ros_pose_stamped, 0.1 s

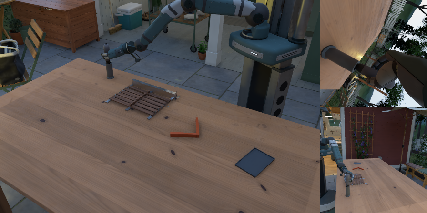R 652 -561 153, 16 -92 -35, 99 17 -1, 20, tips 15 28 124, 20 65 125, 4 62 125. Base. Camera 1239 1015 880, -43 -71 -55, -85 52 -1
pose: {position: {x: 0.6521, y: -0.5611, z: 0.1528}, orientation: {x: 0.527, y: 0.631, z: -0.369, w: 0.434}}
gripper: {position: 0.0202}
thumb: {thumb_x: 0.0145, thumb_y: 0.0283, thumb_z: 0.1237}
index: {index_x: 0.0204, index_y: 0.0648, index_z: 0.1249}
middle: {middle_x: 0.0038, middle_y: 0.0622, middle_z: 0.1254}
base: {forward: 0.0000, left: 0.0000, turn_left: 0.000}

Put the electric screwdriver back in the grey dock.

pose: {position: {x: 0.6516, y: -0.5603, z: 0.1497}, orientation: {x: 0.527, y: 0.631, z: -0.368, w: 0.434}}
gripper: {position: 0.0054}
thumb: {thumb_x: 0.0159, thumb_y: 0.0533, thumb_z: 0.1148}
index: {index_x: 0.0207, index_y: 0.0480, index_z: 0.1190}
middle: {middle_x: 0.0043, middle_y: 0.0538, middle_z: 0.1216}
